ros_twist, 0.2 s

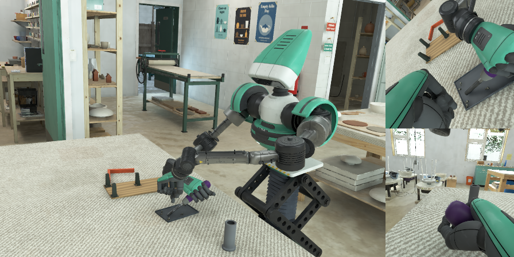R 401 48 50, -56 41 -72, 16 91 39, 0, tips 35 62 103, 20 35 71, 5 36 68, -10 32 63, -22 31 60. L 584 71 95, 0 1 -100, -15 99 1, 0, tips 21 -44 81, 17 -47 124, 6 -43 74, -10 -40 66, -22 -39 60. Base. Camera 1120 1154 686, -47 -84 -25, -88 48 5

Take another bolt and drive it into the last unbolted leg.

right_twist: {linear: {x: 0.000, y: -0.019, z: -0.010}, angular: {x: -0.29, y: -0.05, z: 0.18}}
right_gripper: {position: 0.000}
right_thumb: {thumb_x: 0.000, thumb_y: 0.000, thumb_z: 0.000}
right_index: {index_x: 0.000, index_y: 0.000, index_z: 0.000}
right_middle: {middle_x: 0.000, middle_y: 0.000, middle_z: 0.000}
right_ring: {ring_x: 0.000, ring_y: 0.000, ring_z: 0.000}
right_little: {little_x: 0.000, little_y: 0.000, little_z: 0.000}
left_twist: {linear: {x: 0.000, y: 0.000, z: 0.000}, angular: {x: 0.00, y: 0.00, z: 0.00}}
left_gripper: {position: 0.000}
left_thumb: {thumb_x: 0.000, thumb_y: 0.000, thumb_z: 0.000}
left_index: {index_x: 0.000, index_y: 0.000, index_z: 0.000}
left_middle: {middle_x: 0.000, middle_y: 0.000, middle_z: 0.000}
left_ring: {ring_x: 0.000, ring_y: 0.000, ring_z: 0.000}
left_little: {little_x: 0.000, little_y: 0.000, little_z: 0.000}
cmd_vel: {linear: {x: 0.000, y: 0.000}, angular: {z: 0.00}}
